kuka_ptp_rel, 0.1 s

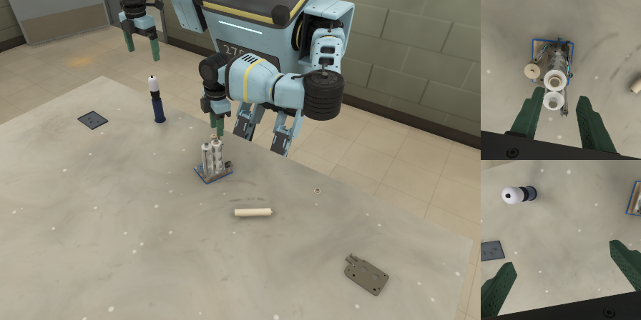R joints 1 138 34 127 -50 68 -128, 358 -243 361, 0 0 -100, 0 100 0, 110. L joints 110 29 -92 120 -93 87 -117, 381 76 201, 2 -2 -100, 48 88 -1, 39. Torso joints 451. Base. Camera 1040 637 853, -60 -43 -67, -58 81 0

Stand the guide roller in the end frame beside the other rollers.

L: PTP_REL {A1 -0.30, A2 1.38, A3 0.21, A4 0.64, A5 -0.55, A6 -0.48, A7 3.18}
L: GRIP(42.6)
